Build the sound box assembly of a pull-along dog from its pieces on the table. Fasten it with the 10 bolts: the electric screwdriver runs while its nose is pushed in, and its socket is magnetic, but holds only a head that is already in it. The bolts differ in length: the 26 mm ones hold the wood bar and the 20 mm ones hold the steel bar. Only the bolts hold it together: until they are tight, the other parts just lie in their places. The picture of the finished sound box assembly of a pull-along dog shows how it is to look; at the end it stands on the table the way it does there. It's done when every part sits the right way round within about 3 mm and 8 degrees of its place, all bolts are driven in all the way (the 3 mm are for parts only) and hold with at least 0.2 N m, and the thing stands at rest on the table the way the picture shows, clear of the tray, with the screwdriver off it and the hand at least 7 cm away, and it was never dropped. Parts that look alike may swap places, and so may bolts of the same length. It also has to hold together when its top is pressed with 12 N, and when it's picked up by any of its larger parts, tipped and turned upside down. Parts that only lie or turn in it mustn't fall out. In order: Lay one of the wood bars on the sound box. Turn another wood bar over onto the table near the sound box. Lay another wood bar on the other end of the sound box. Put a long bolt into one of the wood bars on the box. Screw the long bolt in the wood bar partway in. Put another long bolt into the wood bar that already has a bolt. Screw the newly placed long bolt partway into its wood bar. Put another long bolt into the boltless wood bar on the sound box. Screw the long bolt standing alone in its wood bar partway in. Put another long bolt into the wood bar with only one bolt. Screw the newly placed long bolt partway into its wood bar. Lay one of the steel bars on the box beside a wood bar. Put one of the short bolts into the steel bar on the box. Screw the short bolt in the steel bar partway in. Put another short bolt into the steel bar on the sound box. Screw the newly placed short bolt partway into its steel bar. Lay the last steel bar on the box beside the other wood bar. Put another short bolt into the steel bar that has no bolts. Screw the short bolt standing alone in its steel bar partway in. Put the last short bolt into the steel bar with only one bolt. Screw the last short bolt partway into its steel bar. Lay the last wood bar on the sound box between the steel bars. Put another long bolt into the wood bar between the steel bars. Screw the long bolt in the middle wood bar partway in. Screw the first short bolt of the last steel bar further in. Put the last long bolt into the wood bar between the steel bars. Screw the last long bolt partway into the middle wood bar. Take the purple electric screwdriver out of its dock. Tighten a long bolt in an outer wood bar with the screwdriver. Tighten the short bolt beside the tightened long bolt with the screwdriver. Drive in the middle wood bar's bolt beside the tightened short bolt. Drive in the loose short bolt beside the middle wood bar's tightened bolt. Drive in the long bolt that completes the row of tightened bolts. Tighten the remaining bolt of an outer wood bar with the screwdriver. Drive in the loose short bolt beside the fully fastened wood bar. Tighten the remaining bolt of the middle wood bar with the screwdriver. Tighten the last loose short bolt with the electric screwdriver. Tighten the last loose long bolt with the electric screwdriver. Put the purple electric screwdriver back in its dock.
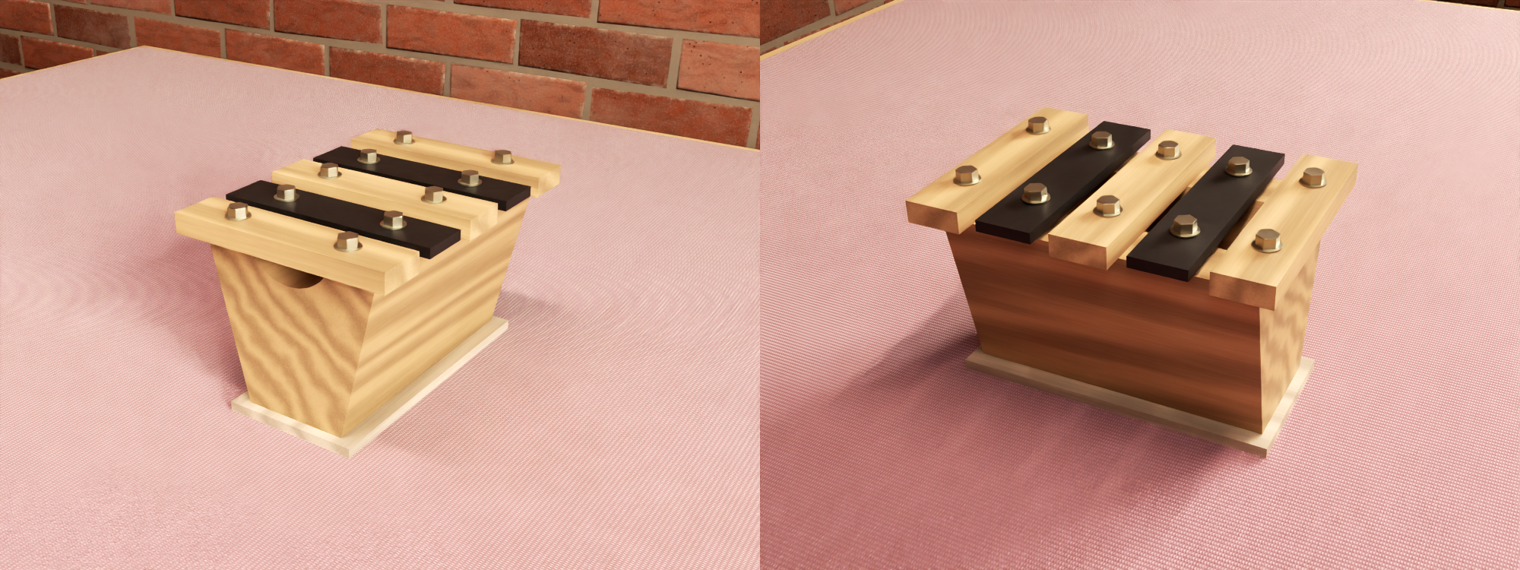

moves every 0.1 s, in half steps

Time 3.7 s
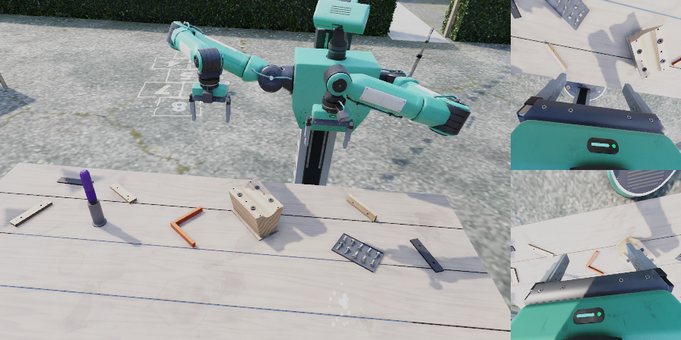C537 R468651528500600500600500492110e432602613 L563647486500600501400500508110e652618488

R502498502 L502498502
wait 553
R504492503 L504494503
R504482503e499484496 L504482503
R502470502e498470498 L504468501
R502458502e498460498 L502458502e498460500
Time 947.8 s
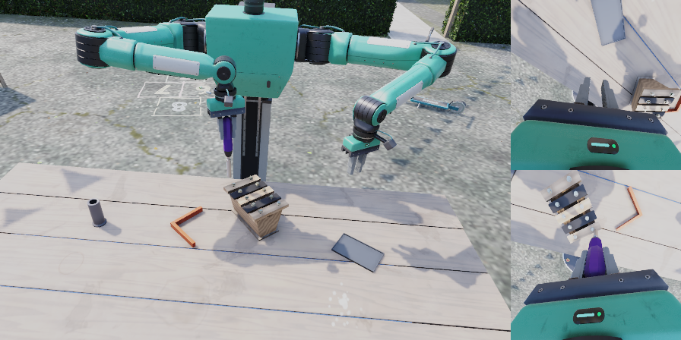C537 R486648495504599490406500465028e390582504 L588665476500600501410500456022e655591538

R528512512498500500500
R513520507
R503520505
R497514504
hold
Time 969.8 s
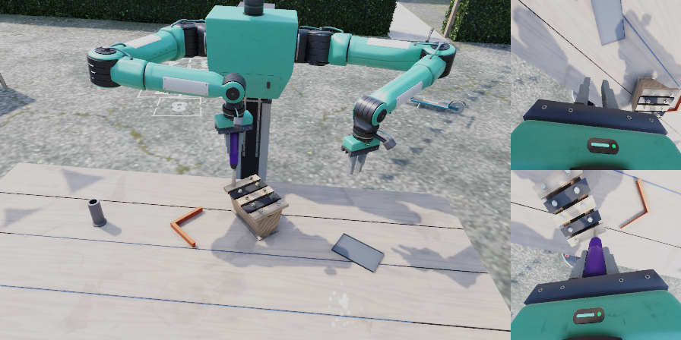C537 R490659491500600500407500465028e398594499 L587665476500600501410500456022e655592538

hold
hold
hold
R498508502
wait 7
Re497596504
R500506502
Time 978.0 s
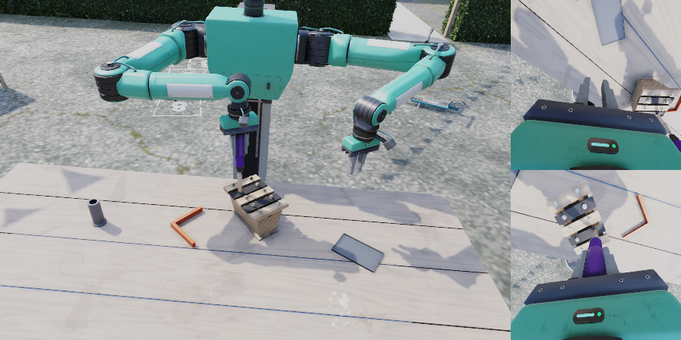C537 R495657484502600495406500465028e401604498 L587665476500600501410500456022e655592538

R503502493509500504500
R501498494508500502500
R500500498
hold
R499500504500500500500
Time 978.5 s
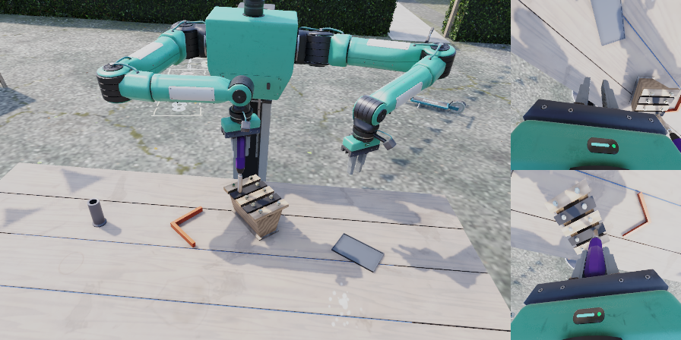C537 R496657483500600499406500465028e403605497 L587665476500600501410500456022e655592538

hold
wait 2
R498502502
R498504502
R497506504
hold
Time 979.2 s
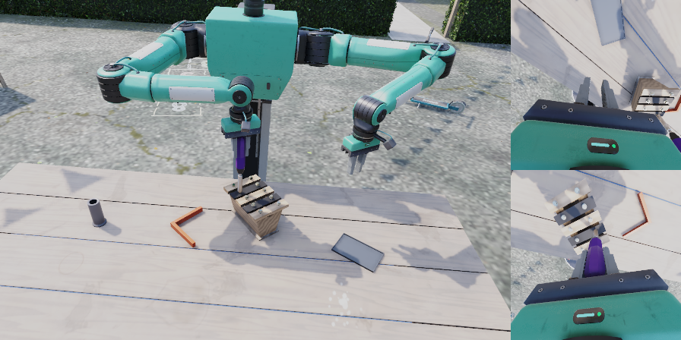C537 R496657483500600499406500465028e403605497 L587665476500600501410500456022e655592538

R498506502
hold
hold
R497506504
hold
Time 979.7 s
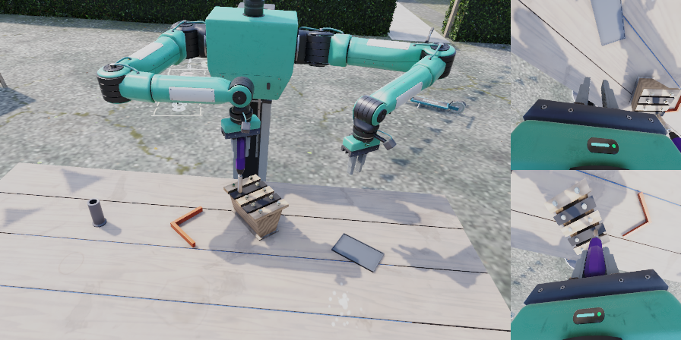C537 R496658483500600499406500465028e403605497 L587665476500600501410500456022e655592538

R498506502
R498506502
hold
R497506504
hold
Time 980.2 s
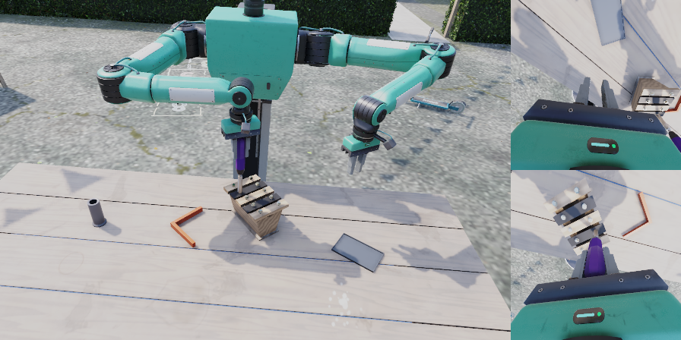C537 R496658483500600499406500465028e403605497 L587665476500600501410500456022e655592538

R498506502
R498506502
hold
R497506504
hold
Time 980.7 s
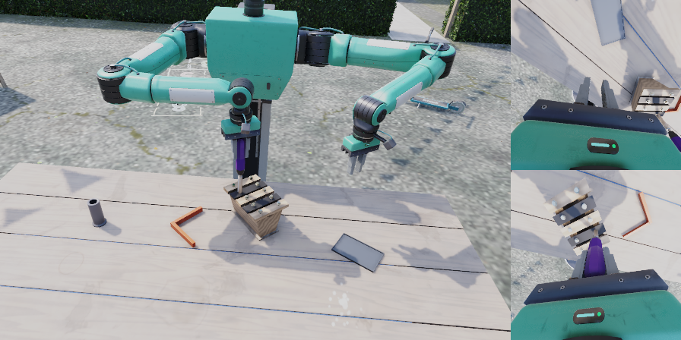C537 R496659483500600499406500465028e403606497 L587665476500600501410500456022e655592538

R498506502
R498508502
hold
hold
hold
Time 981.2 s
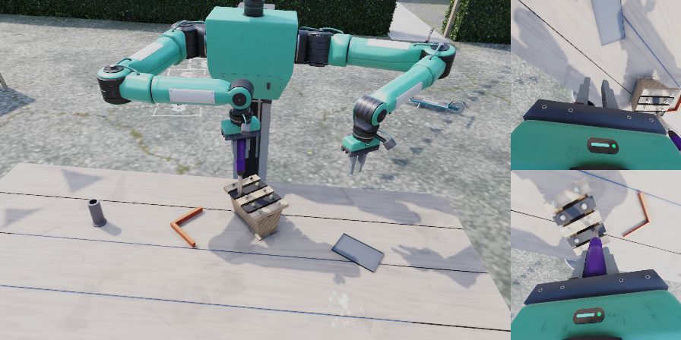C537 R496659483500600499406500465028e403606497 L587665476500600501410500456022e655592538

hold
R498506502
R498508502
hold
hold
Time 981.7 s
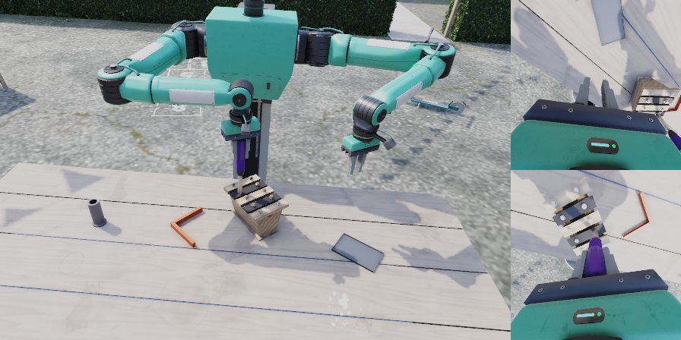C537 R496659483500600499406500465028e403606497 L587665476500600501410500456022e655592538

hold
hold
hold
Re503546505
hold
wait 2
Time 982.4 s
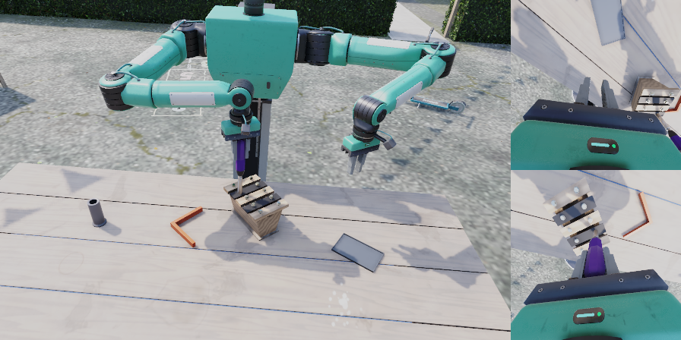C537 R496659483500600500406500465028e404611497 L587665476500600501410500456022e655592538

hold
hold
hold
hold
hold
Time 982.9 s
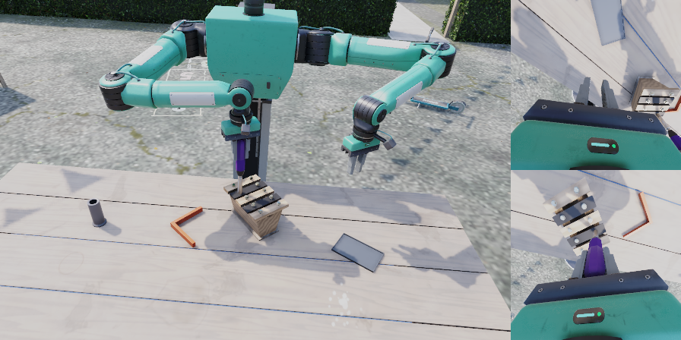C537 R496659483500600500406500465028e404611497 L587665476500600501410500456022e655592538

hold
hold
hold
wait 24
R499502504
R499494504
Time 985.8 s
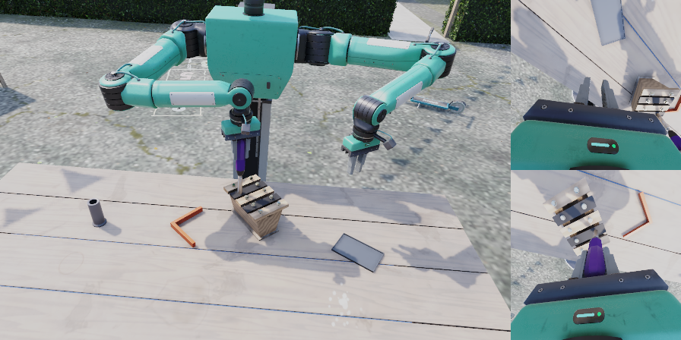C537 R496659483500600499406500465028e404611497 L587665476500600501410500456022e655592538

R500488502
R500486502
R500480502
R500472502496500497500
R505474497493500497500
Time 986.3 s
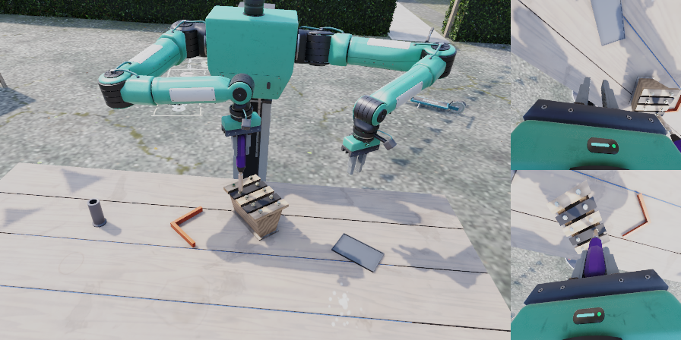C537 R496655482501600498406500465028e404609497 L588665476500600501410500456022e655592538

R514480489487500495500
R521488486483500495500
R516500491487500495500
R507506497
R500504500
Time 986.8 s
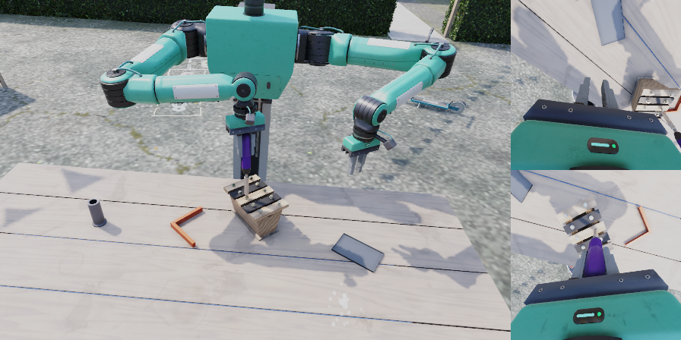C537 R500654479504599489406500465028e406608496 L588665476500600501410500456022e655592538

R498498502498500500500
hold
hold
hold
R498498502
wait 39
R498498502
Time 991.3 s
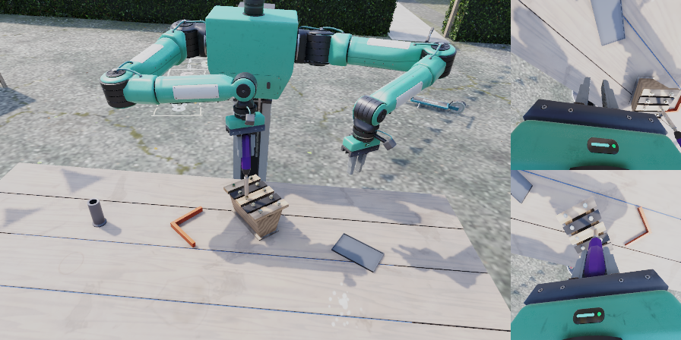C537 R500655479504599488406500465028e406608496 L587665476500600501410500456022e655592538

R498500500
R498502500
R498502502
hold
R498498502
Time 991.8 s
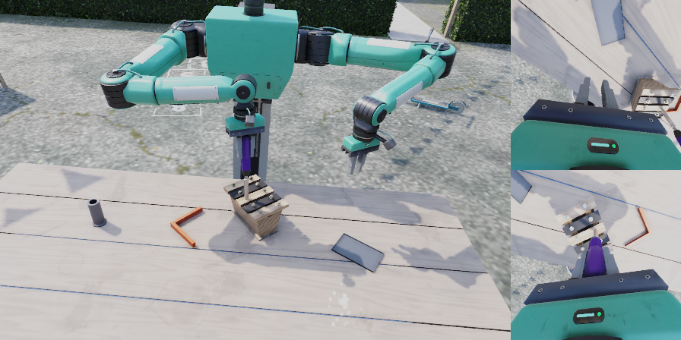C537 R500656479504599488406500465028e406609497 L587665476500600501410500456022e655592538

R498498500502500500500
hold
R498498500500500500500
R498500500
R500500498
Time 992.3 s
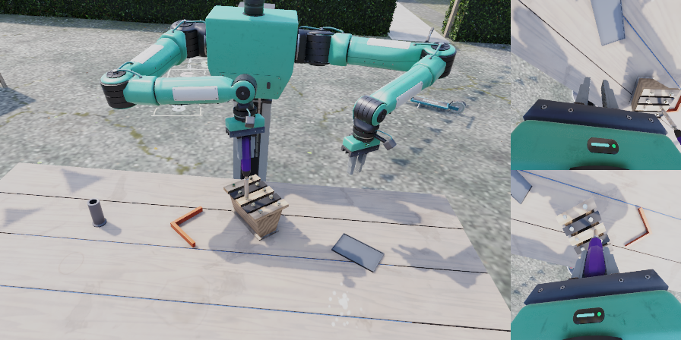C537 R500656478504599489406500465028e406609497 L587665476500600501410500456022e655592538

R501498496502500500500
R501498494506500501500
R502498492507500503500
R503500493507500503500
R502500492509500504500
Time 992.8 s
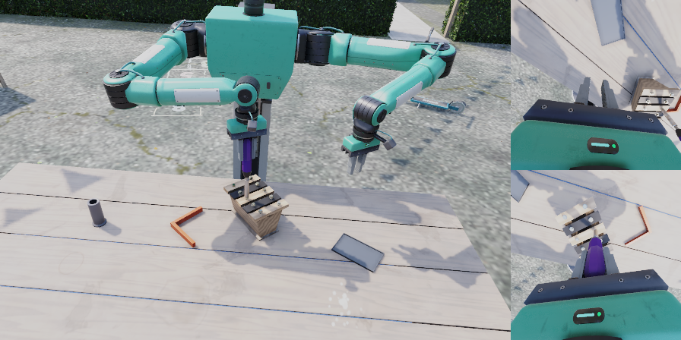C537 R501655476502600494406500465028e408609495 L587665476500600501410500456022e655592538

R500500492509500504500
R501500494508500502500
R500498498
hold
R497494504500500500500
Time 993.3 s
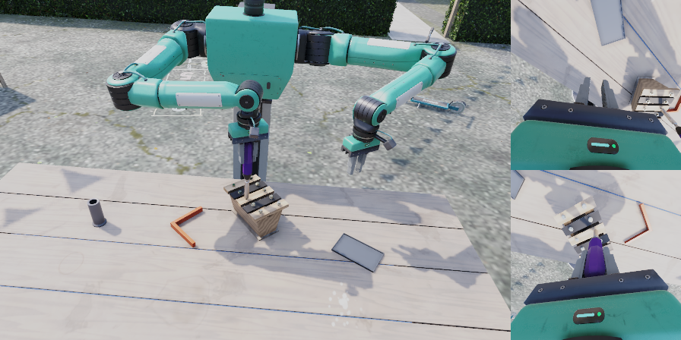C537 R501656474500600500406500465028e411609495 L587665476500600501410500456022e655592538

hold
hold
hold
R497498504
R497504504
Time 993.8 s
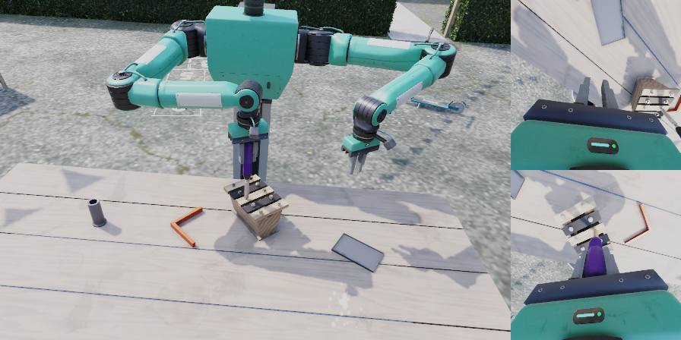C537 R501657474500600500406500465028e411609495 L587665476500600501410500456022e655592538

R497510504
R498512502
R498510502
hold
R497508504
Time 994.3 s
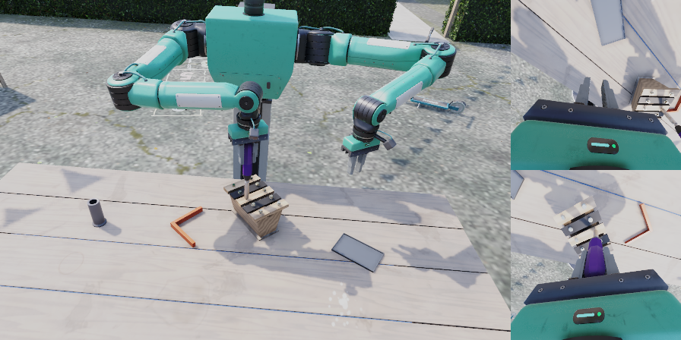C537 R501657474500600500406500465028e411610495 L587665476500600501410500456022e655592538

R497508504
R497510504
hold
hold
hold
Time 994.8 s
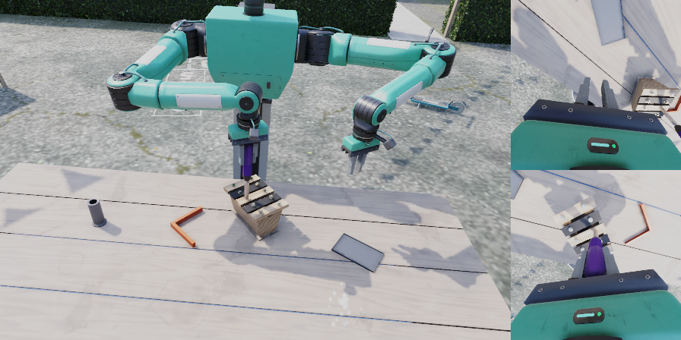C537 R501658474500600500406500465028e411610495 L587665476500600501410500456022e655592538

R498508502
R498510502
hold
hold
R497508504
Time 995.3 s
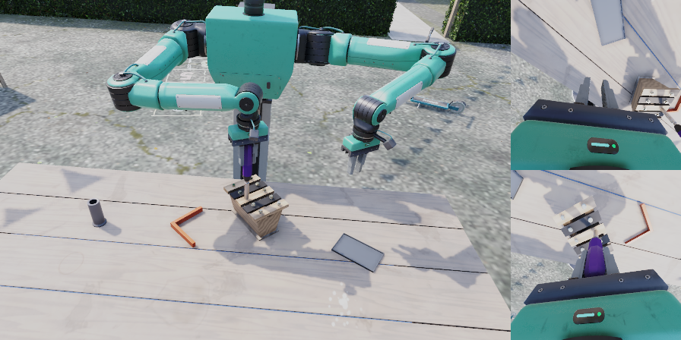C537 R501658474500600500406500465028e411610495 L587665476500600501410500456022e655592538

hold
R497508504
R497510504
hold
hold
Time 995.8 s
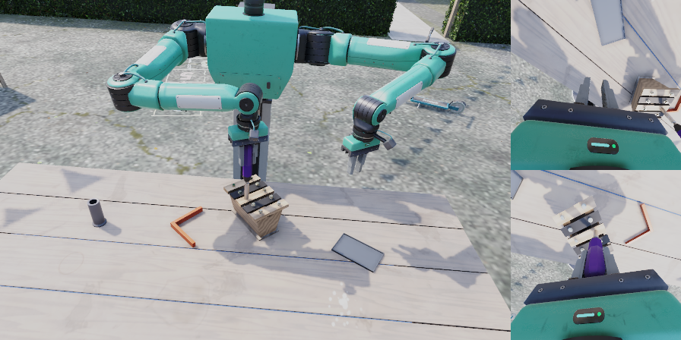C537 R501659474500600500406500465028e411610495 L587665476500600501410500456022e655592538

hold
R498508502
R498510502
hold
R497508504
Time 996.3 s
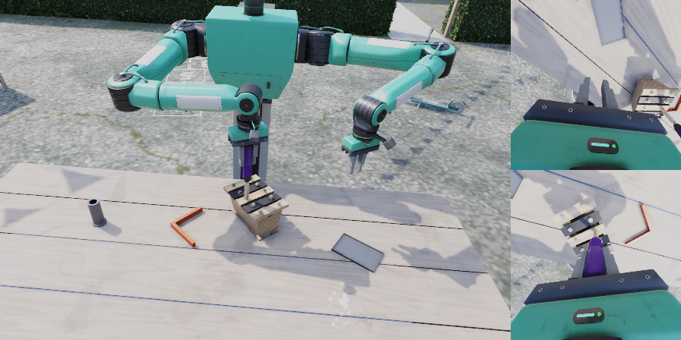C537 R501659474500600500406500465028e411611495 L587665476500600501410500456022e655592538

hold
hold
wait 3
Re504516501
hold
R498504502
